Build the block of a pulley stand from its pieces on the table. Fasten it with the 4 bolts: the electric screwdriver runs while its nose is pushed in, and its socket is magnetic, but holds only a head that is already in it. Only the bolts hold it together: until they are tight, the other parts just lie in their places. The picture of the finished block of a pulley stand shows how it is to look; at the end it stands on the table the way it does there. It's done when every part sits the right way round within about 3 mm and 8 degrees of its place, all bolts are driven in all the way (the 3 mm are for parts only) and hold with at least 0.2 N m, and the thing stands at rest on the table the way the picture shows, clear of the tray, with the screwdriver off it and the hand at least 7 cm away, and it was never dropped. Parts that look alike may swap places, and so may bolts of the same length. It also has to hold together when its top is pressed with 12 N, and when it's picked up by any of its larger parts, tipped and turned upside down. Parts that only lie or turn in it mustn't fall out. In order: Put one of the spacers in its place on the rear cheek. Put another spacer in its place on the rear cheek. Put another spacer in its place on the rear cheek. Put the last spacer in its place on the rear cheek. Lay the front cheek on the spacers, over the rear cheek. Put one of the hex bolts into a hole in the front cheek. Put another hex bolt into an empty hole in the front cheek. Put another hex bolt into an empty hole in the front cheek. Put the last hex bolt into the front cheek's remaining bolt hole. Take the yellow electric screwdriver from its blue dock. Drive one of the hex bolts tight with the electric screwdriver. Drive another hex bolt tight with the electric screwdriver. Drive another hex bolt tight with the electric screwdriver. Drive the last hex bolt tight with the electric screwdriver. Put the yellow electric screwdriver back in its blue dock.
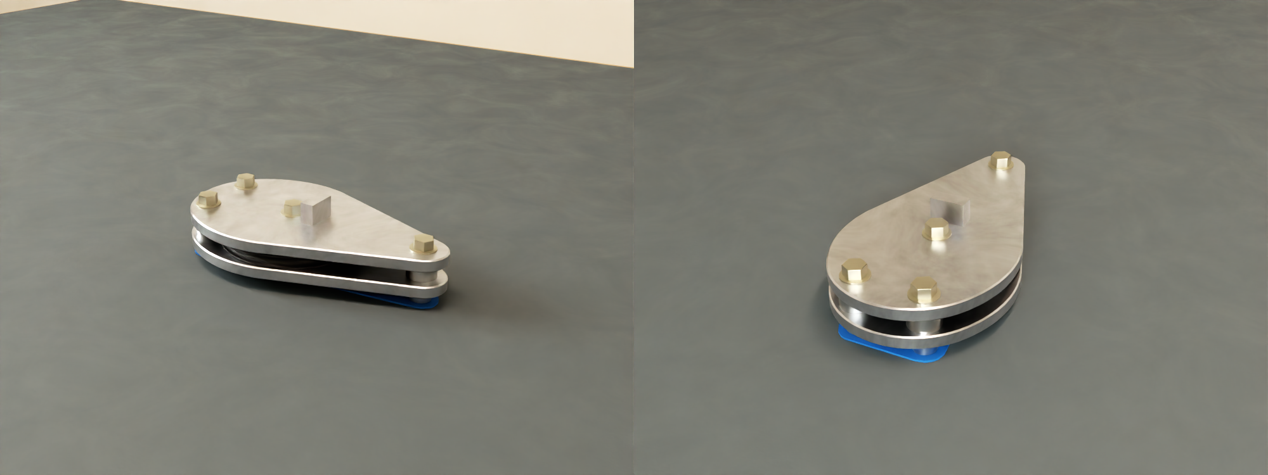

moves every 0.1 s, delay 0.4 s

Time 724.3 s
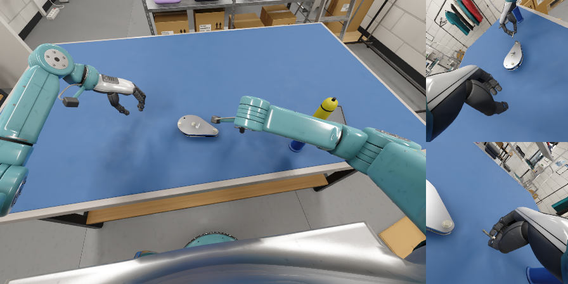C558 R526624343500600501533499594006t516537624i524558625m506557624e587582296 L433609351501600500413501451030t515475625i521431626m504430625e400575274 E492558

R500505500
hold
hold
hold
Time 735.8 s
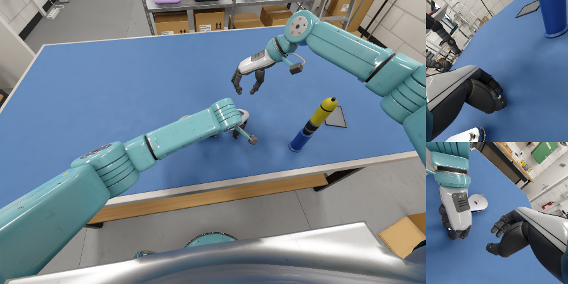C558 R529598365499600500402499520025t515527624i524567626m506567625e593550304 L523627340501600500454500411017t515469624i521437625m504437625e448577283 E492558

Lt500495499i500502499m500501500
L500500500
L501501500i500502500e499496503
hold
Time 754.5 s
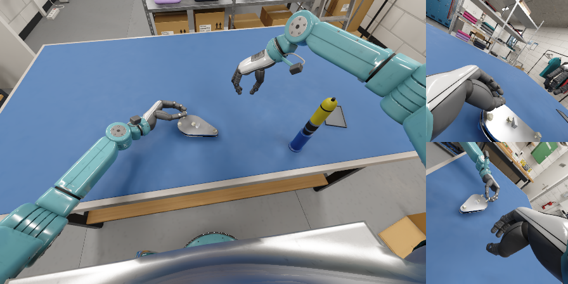C558 R529598365499600500402499520025t515527624i524567626m506567625e593550304 L473614354595527514515500401006t515463624i521443625m504441625e409593256 E492558

L498502500501500492500
L497503499502500490500
L496504499502500489500
hold
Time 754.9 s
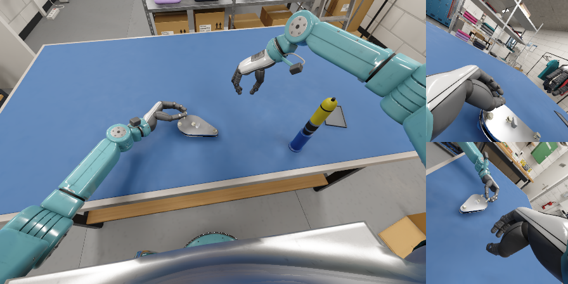C558 R529598365499600500402499520025t515527624i524567626m506567625e593550304 L473615354596523515515501401006t515463624i521443625m504441625e412594255 E492558

L499501500500500497500
hold
hold
hold
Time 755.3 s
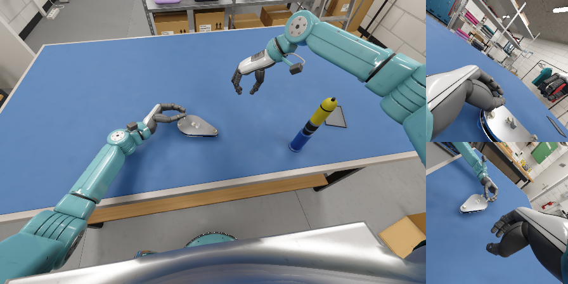C558 R529598365499600500402499520025t515527624i524567626m506567625e593550304 L472615354598510515515501401006t515463624i521443625m504441625e419598254 E492558

hold
hold
hold
hold
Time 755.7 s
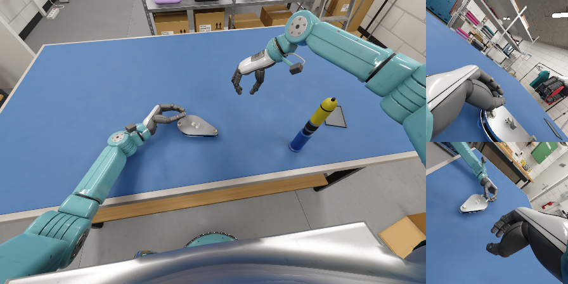C558 R529598365499600500402499520025t515527624i524567626m506567625e593550304 L472615354599508515515501401006t515463624i521443625m504441625e420598254 E492558

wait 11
L500502500501500498500
L499504500501500495500
L499505499
L499504500
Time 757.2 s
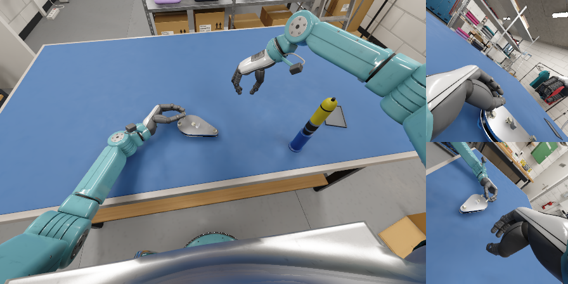C558 R529598365499600500402499520025t515527624i524567626m506567625e593550304 L472615354599508515515501401006t515463624i521443625m504441625e420598254 E492558

L500503500
hold
hold
hold
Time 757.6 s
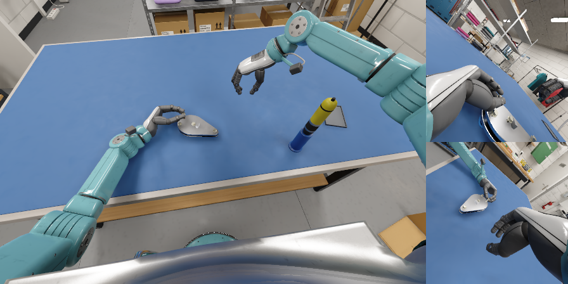C558 R529598365499600500402499520025t515527624i524567626m506567625e593550304 L471617354599503515515501401006t515463624i521443625m504441625e423599254 E492558

hold
Li500501500
Lt500499500i500499500m500499500
Lt500504500i500496500m500497500
Lt500506501i500494501m500496500
Lt500506501m500496500
Li500497500
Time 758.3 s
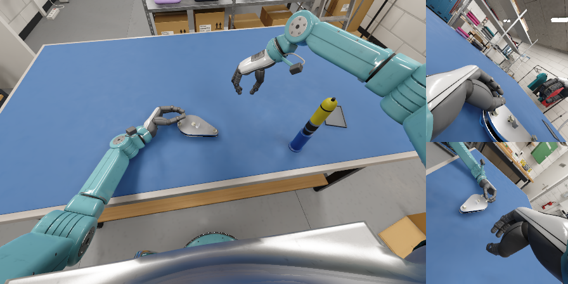C558 R529598365499600500402499520025t515527624i524567626m506567625e593550304 L471617354599503515515501401006t515463624i521443625m504441625e423599255 E492558

Lt500502500
hold
Lt500502500i500498500m500499500
Lt500506500i500494500m500494500
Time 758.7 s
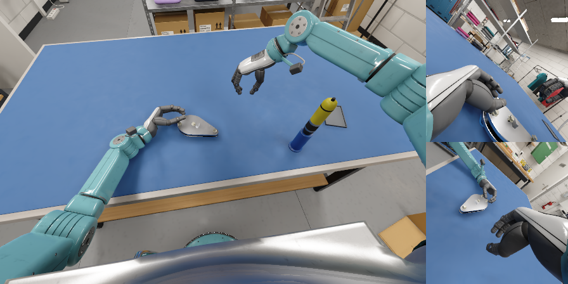C558 R529598365499600500402499520025t515527624i524567626m506567625e593550304 L471617354599503515515501401015t515468624i521438626m504437625e423599255 E492558

hold
hold
hold
hold
L500499500
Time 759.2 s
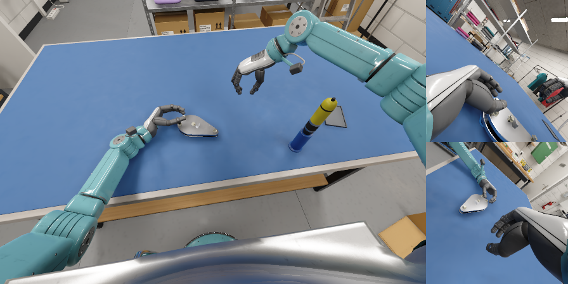C558 R529598365499600500402499520025t515527624i524567626m506567625e593550304 L471617354599503515515501401022t515472625i521435625m504434625e423599255 E492558

L497494500
L494489499
L493487499
L494488499
L496492499
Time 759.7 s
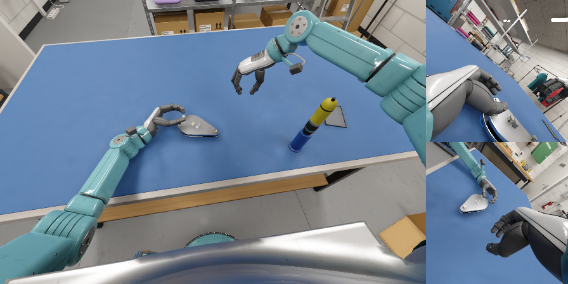C558 R529598365499600500402499520025t515527624i524567626m506567625e593550304 L471617354599503515515501401030t515475624i521431625m504430625e423599255 E492558

hold
L499499500500500499500
hold
hold
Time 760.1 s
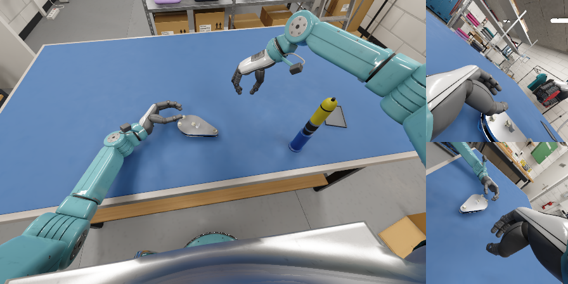C558 R529598365499600500402499520025t515527624i524567626m506567625e593550304 L469612354599503515515501401030t515475624i521431625m504430625e419598253 E492558

hold
hold
hold
hold
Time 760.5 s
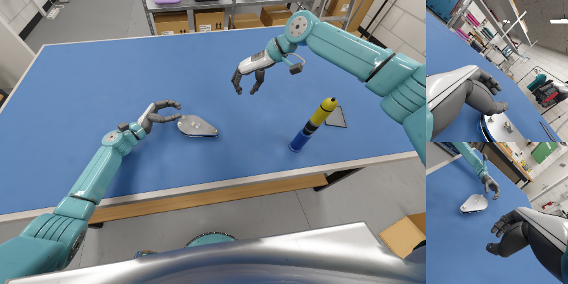C558 R529598365499600500402499520025t515527624i524567626m506567625e593550304 L468611354599503515515501401030t515475624i521431625m504430625e419598253 E492558

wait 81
Rt500499500i500502500m500501500
Rt500491501i500512502m500507501
Rt500477502i499522502m500519502
Rt500468499i498531499m499528501
Rt501474498i497526496m498529499
Rt500482497i498516497m498521498
Rt500491498
hold
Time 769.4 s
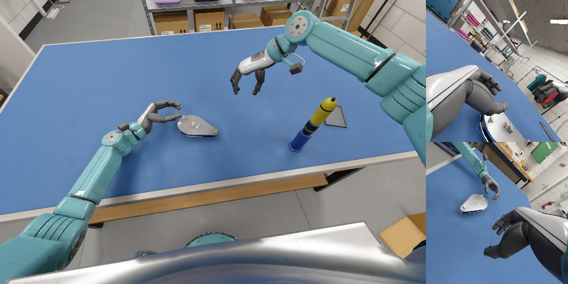C558 R529598365499600500402499520056t515511626i524584628m506580627e593550304 L468611354599503515515501401030t515475624i521431625m504430625e419598253 E492558

hold
hold
hold
hold
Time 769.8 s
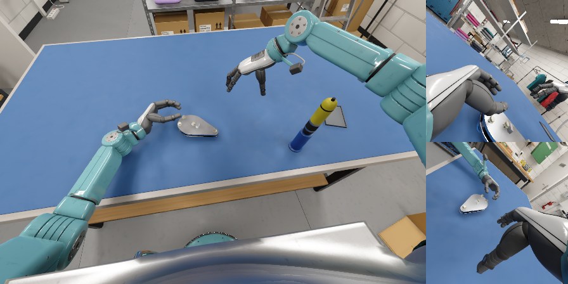C558 R529598365499600500402499520096t515488623i521606624m504606625e593550304 L468611354599503515515501401030t515475624i521431625m504430625e419598253 E492558

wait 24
Rt500504501i500496501m500499500
R503498500499501501500m500496500 L500496500
R509494500499504503500t500505501i500496501m500499500 L500490501
R520487499497509508500t500504501i500497500m500495500 L498485501501500501500
R531480497496514513500t500504501i500497501m500499500 L497483500501501502500e485494501
R539477495494517517500t500512502i500493501m500496500 L493487500503505507500
R542476494493517519500t501520502i500487502m500494501e539498470 L490491500506509513500
R543479494493515522500t501523501i499486501m500493500 L486495499509512518500
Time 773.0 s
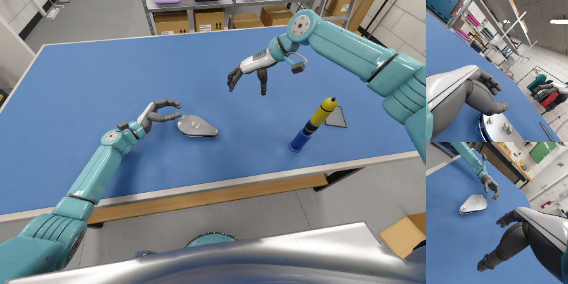C558 R530597365498600499403498523096t515492624i521602625m504604625e595550303 L468610354599503515515501401030t515475624i521431625m504430625e418598253 E492558

R543481495493514524500t501523498i499485500m500491500 L483496499510513520500
R542483494494513525500t501514498 L482496499511514522500
R541485494494512526500t501512497i500490498m500488499 L482497499511515522500
R540488492493510526500t500503498i500496498m500492499 L483498499511515522500
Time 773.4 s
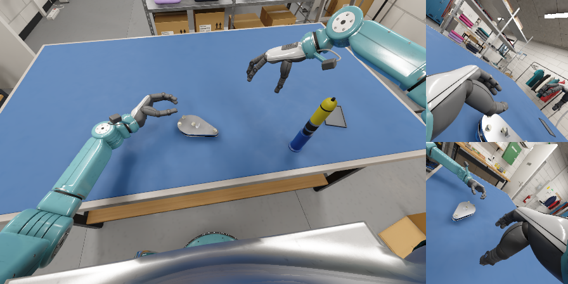C558 R542589363478598495411482541083t515500626i521595626m504601625e609549293 L466605354599509511510505401030t515475625i521431625m504430625e411594255 E492558

R538490491491508526500t499496500i501498499m500491500 L483498500510515522500
R537491490490507526500t499484501i501507500m500498500e506514482 L484497499510515523500
R536492490490507527500t499489501i501503501m500497501e502519484 L484497499511514523500
R536494489490507527500t499489500i500506500m500501500e500521483 L484498498511514522500
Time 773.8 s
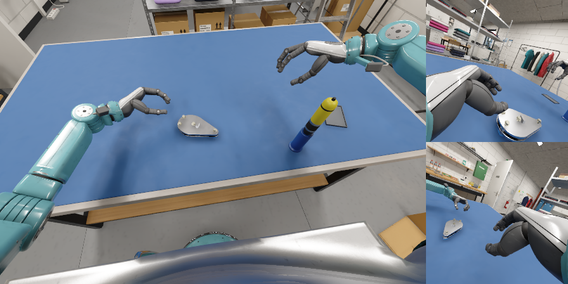C558 R560583363442581495434457561041t516527624i520577626m504589625e620555284 L458608355591541495485521403030t515475625i521431625m504430625e405590264 E492558

R534495487490507526500t500490500i500507500m500505500 L483498498511515522500
R532497486489506526500 L482499497510515522500
R530498485487505525500t500495500 L484498497510514522500
R528500484486504525500 L485498497511514522500
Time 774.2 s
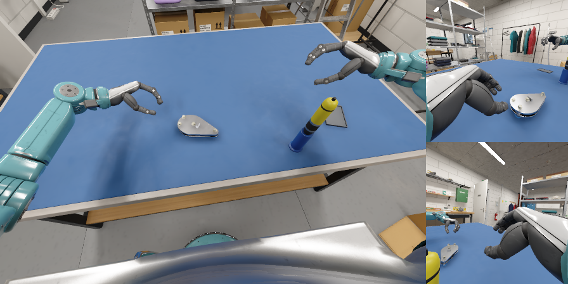C558 R575577359416553494461446574048t515517624i521579626m504582625e624560276 L451608354571569486458526413030t515475625i521431625m504430625e401581270 E492558

R526501483485504525500 L485498497511515523500
R522506481484505524500 L485499497510514522500
R518509478483506522500 L486500497509513520500e492487501
R512514474481507519500e491524454 L490500497507510515500
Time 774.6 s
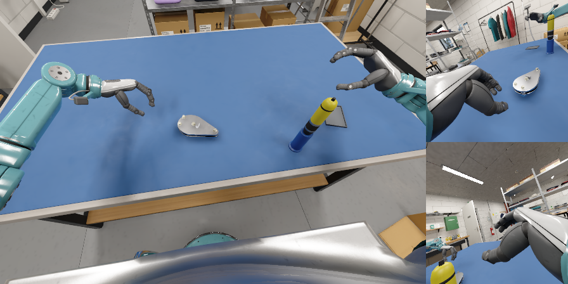C558 R588571350402518498489449585063t515508624i521586626m504586625e622567265 L443605351542590486433520429030t515475625i521431625m504430625e397570272 E492558

R507518471479508516500e489522446 L494500498505507510500
R495523469481510507500e486518442 L497500499503504505500
R482527469484510496500e482514442 L499501499
R473528471487510488500e479511448
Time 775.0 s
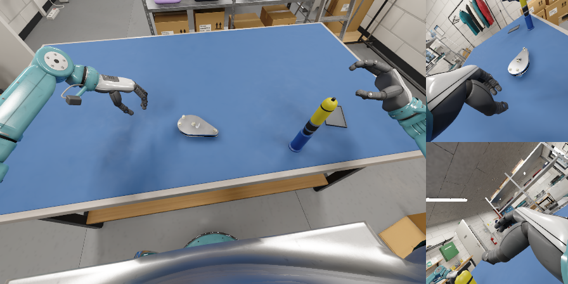C558 R598571343401485506510470595064t515507624i521586626m504586625e619577252 L435605350510599495416506446030t515475625i521431625m504430625e394565272 E492558

R471529475489509485500
R476523482492507487500
R483515488495504492500
R490508494497502496500
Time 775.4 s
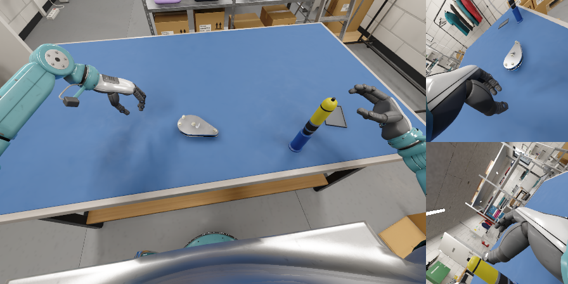C558 R596580331405479525526497597064t515507624i521586626m504586625e613585229 L433605349501600500412501452030t515475625i521431625m504430625e393563272 E492558

hold
hold
hold
hold
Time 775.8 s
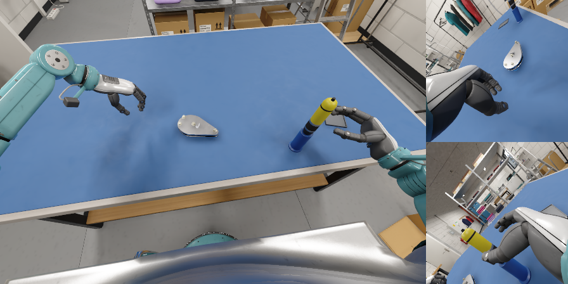C558 R587590324407499536536504593064t515507624i521586626m504586625e609584214 L433605349501600500412501452030t515475625i521431625m504430625e393563272 E492558

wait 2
R497501501
R492501504
R483501507
R473500511
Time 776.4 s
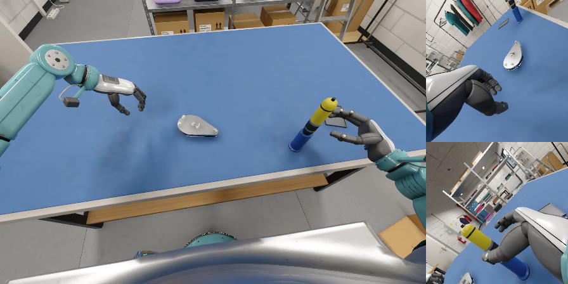C558 R586591323407500537537505593064t515507624i521586626m504586625e609584213 L433605349501600500412501452030t515475625i521431625m504430625e393563272 E492558

R466500513
R465499513
R468499512t500501500
R474499510t500507500i500497500m500498500
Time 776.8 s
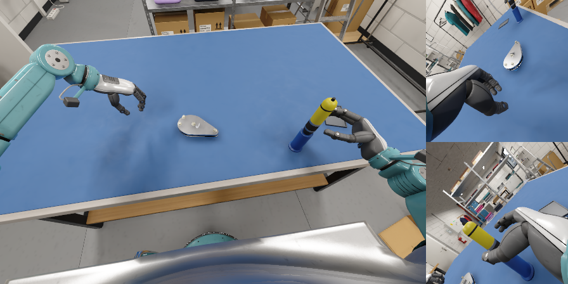C558 R581592325407500537537505593064t515507624i521586626m504586625e609585214 L433605349501600500412501452030t515475625i521431625m504430625e393563272 E492558

R479500508t501514500i500492500m500495500
R484500506t501524497i499485499m500492499
R489501504t502528494i499481497m500488498
Rt499493500i500502500m500498500
